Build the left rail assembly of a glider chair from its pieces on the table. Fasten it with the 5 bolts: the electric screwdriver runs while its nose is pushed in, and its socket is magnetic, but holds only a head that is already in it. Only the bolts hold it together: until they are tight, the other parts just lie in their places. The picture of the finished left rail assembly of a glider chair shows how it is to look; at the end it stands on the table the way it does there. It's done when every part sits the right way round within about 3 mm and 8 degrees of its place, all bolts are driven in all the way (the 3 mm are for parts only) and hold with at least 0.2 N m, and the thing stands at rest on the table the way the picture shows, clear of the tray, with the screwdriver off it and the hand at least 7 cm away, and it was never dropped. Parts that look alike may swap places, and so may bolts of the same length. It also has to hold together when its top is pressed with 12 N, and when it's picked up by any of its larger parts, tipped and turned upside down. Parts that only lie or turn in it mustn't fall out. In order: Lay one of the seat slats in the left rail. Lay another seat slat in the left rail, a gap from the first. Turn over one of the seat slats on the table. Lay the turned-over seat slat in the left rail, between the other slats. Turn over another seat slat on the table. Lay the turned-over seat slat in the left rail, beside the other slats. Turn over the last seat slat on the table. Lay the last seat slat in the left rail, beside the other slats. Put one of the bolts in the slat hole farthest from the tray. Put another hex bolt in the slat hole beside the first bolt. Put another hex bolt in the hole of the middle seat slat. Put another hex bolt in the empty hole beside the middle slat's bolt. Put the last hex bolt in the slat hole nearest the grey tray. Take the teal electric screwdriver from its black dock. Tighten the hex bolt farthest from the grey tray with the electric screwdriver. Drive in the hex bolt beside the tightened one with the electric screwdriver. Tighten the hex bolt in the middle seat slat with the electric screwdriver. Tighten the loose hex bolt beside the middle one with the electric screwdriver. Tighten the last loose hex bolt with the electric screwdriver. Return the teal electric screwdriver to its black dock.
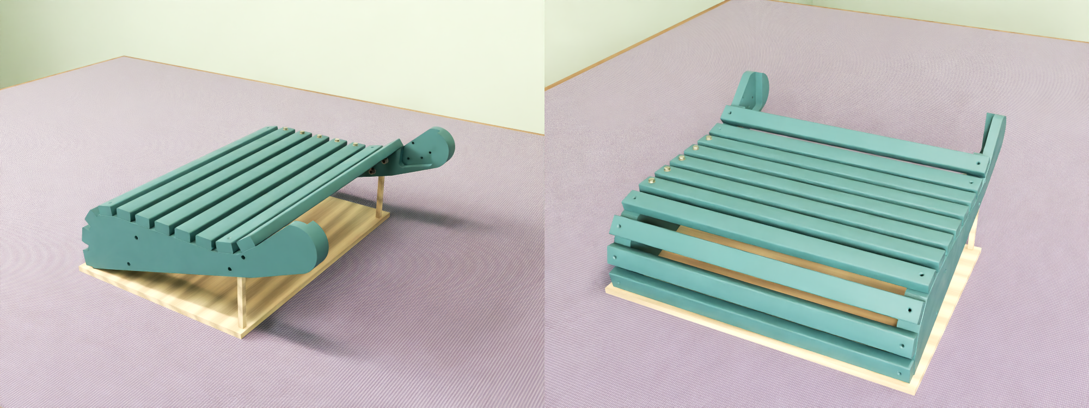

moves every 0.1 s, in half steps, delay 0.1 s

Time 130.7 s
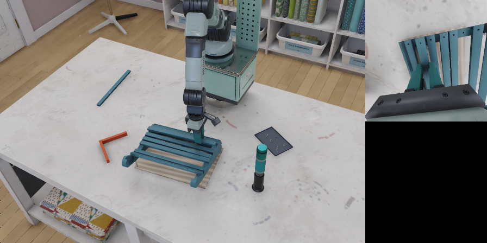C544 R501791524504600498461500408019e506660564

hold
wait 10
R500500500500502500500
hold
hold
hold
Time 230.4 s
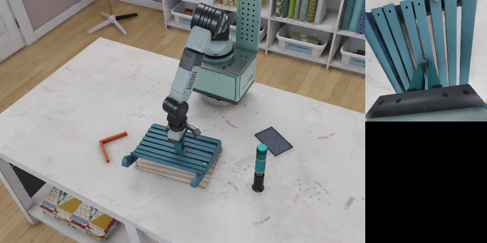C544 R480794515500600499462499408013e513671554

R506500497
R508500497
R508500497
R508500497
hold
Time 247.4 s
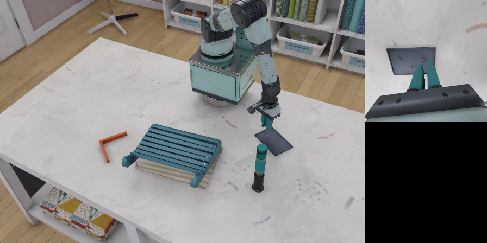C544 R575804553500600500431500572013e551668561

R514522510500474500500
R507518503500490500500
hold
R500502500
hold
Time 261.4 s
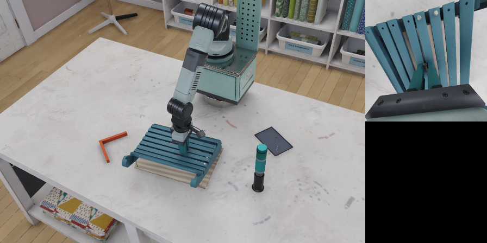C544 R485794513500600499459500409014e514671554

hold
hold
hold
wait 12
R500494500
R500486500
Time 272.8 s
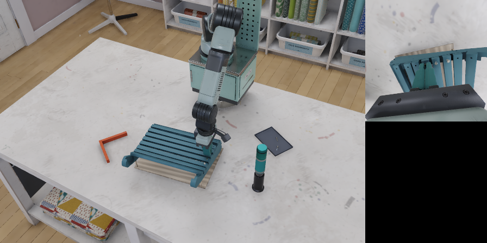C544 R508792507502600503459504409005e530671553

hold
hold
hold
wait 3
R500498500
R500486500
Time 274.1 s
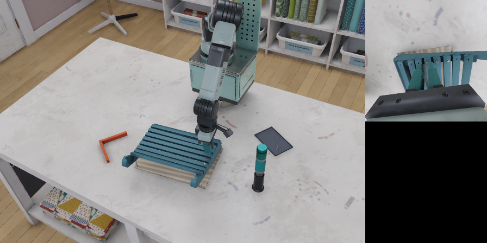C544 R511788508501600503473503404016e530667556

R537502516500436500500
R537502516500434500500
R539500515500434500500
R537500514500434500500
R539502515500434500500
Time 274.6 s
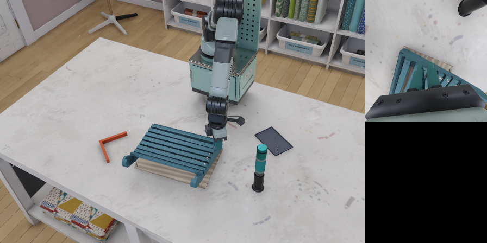C544 R521788512499600503532503405013e531664559

R539502513500434498500
R539502515500432498500
R537502514500432500500
R537502516500432500500
R539504515500432500500
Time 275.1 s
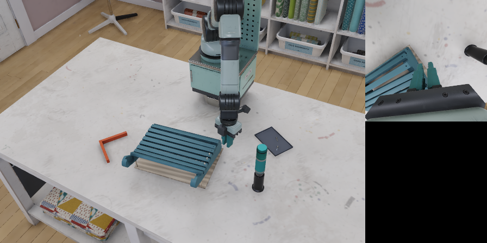C544 R531789516498600502581503441013e532662560

R539504513500434498500
R541506513500434498500
R539506513500434500500
R537508516500434500500
R537508516500434498500
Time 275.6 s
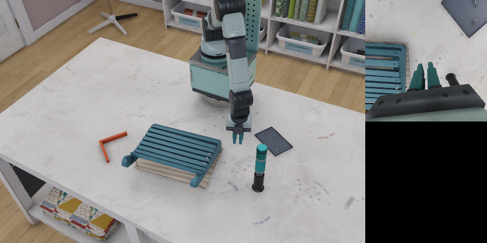C544 R541790520498600500600502497013e533661561

R537510516500432498500
R537508514500434500500
R539508513500434500500
R539508513500434500500
R539510515502434500500
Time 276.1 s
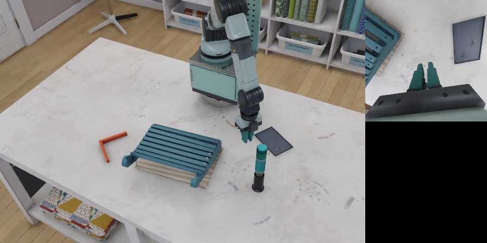C544 R550792523499600499586502550013e534662561

R539510515502434500500
R539510513500434498500
R539512515500432498500
R537512516500434500500
R539512515500432500500
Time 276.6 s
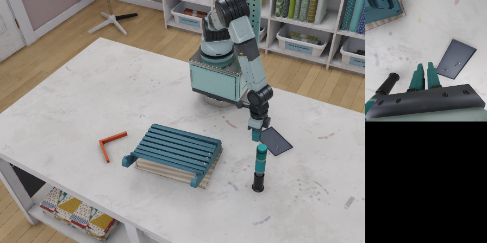C544 R561795528500600499537501593013e535665558

R539514515502432500500
R539514515502432500500
R539514513500434500500
R539516515500434500500
R540516517500434500500
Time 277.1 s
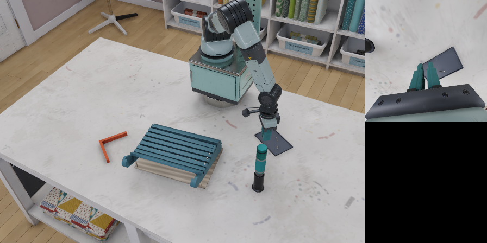C544 R571799531500600499477501597013e537669555

R540518517500434500500
R539516515500434500500
R537518516502434500500
R537516514500436500500
R535516512500440500500
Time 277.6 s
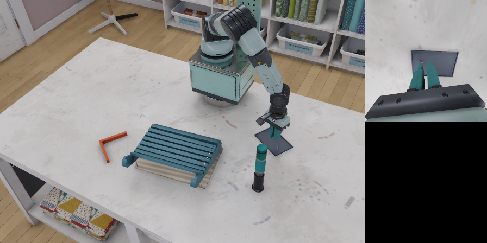C544 R580803535500600500429500571013e540674553

R528514511500450500500
R520518509500466500500
R511520502500484500500
R502516502
R500506500
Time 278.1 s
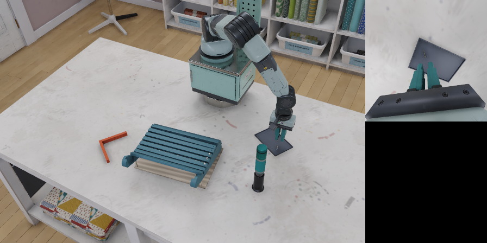C544 R586808537500600500410500544013e543680550

R500500500500500500500
hold
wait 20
R498506498500498500500
R495516493500494500500
R492526491500492500500
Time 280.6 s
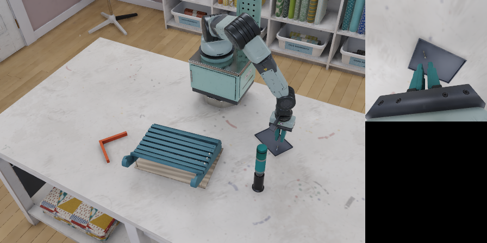C544 R585809537500600500410500543013e543682549

R495530493500494500500
R497528494500496500500
R500520498
R500514500
R500508500
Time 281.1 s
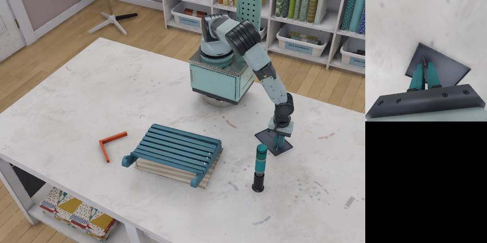C544 R585815536500600500408500540013e544686547

R500506500
hold
R500504500
hold
R500502500500500500497
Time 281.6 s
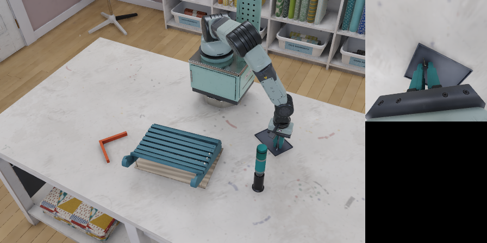C544 R584816536500600500408500540013e544687547

hold
hold
R500500500500500500497
hold
hold
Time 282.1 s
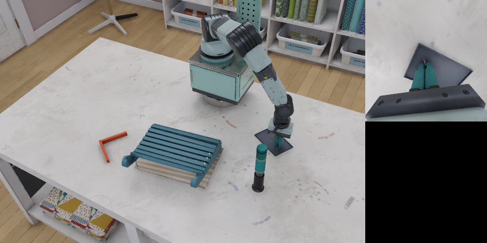C544 R584817536500600500408500540007e544687547

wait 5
Re507496505
hold
hold
hold
R500500500
hold
hold
hold
R500498500
R498486500500502500500
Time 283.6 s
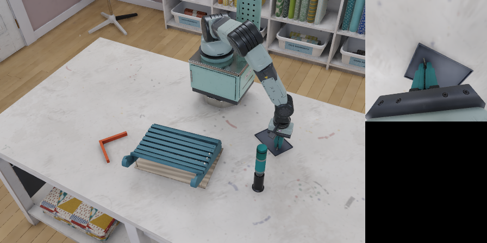C544 R585816536500600500408500540007e545687547

R494474499500508500500
R484470499500524500500
R471470497500540500500
R459472497500554500500
R453472496500562500500
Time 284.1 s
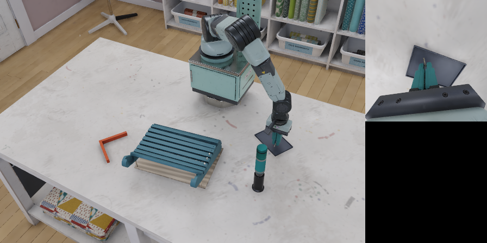C544 R580810535500600500419500558007e542679550

R451472497500566500500
R448470495500568500500
R449468497500568500500
R451470499500566500500
R449472497500566500500
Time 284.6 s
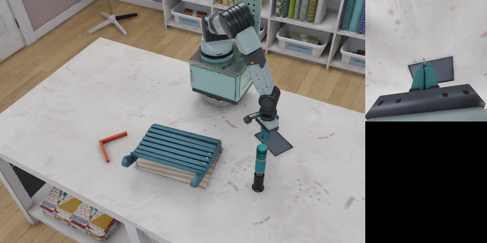C544 R567802534500600500466500594007e537669555

R451474497502566500500
R449474497502566500500
R449476497500566502500
R451480497500566502500
R451482497500568500500
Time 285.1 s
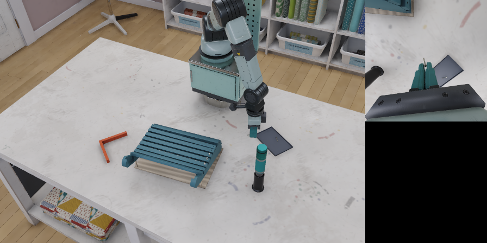C544 R554795533500600500526500597007e531662560

R449484499500566500500
R449482497500568500500
R451484497500566500500
R452486494500566500500
R452488494500566500500
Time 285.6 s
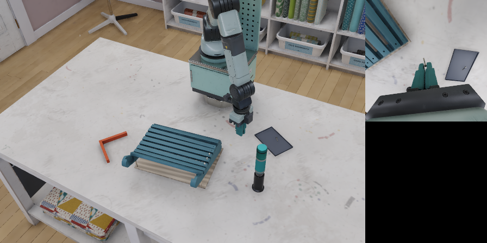C544 R541791533500600500576500565007e526658564

R448488495500568500500
R451488497500566500500
R451490497500566500500
R451490497500566500500
R449490497500568500500
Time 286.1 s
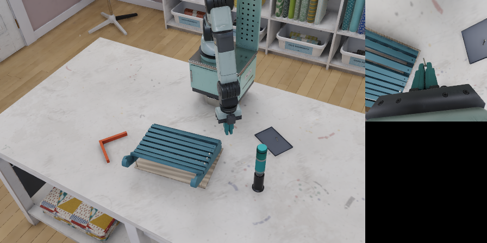C544 R528788532501600500600499509007e522655566

R449490497500566500500
R447492497500568500500
R449494497500568500500
R451496497502566500500
R449498497502566500500
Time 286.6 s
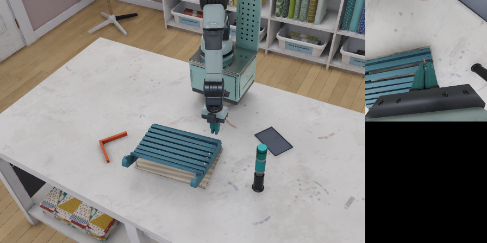C544 R515786531501600499587499450007e519654568

R446500495500568502500
R449500497500566502500
R451502497500566500500
R450504495500566500500
R450506495500568500500
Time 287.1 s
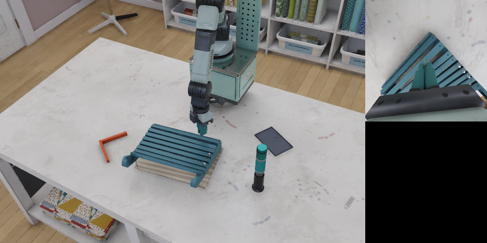C544 R501786530501600500542500409007e516656566

R451506497500566500500
R449508497500568500500
R451508497498566502500
R453508496498566502500
R459508499500556500500
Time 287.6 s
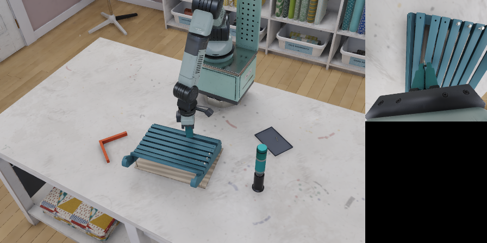C544 R489788529500600499489499401007e514659563

R467510498500544500500
R480518500500526500500
R492522499500510500500
R498514500
hold
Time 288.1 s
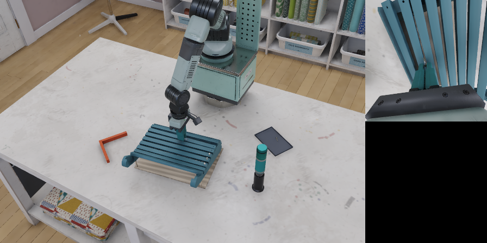C544 R482792529500600500457500410007e512664559

hold
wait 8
R500502500
R500506500
R500508500
R500508500
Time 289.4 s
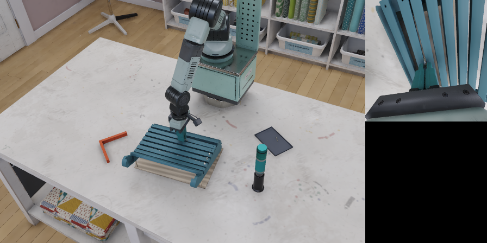C544 R482793528500600499457499410007e512664559

R500506500
R500504500
R500502500500500500507
hold
hold
hold
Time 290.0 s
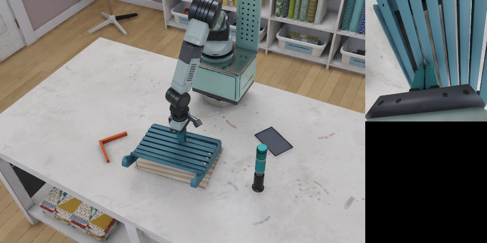C544 R482794528500600499457499410007e511665559

hold
hold
hold
hold
hold
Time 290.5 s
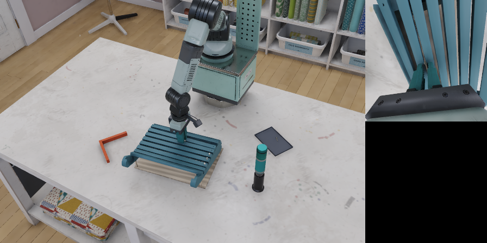C544 R482794528500600499457499410014e511665559

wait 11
R502500500
R504500497
R504498497
R502500498500500500487
R502500500
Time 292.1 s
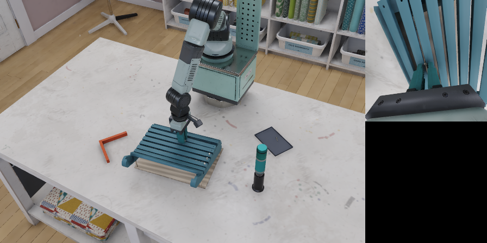C544 R483794528500600499457499410014e512665559

hold
hold
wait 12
R500496500
R500488500
R500476500
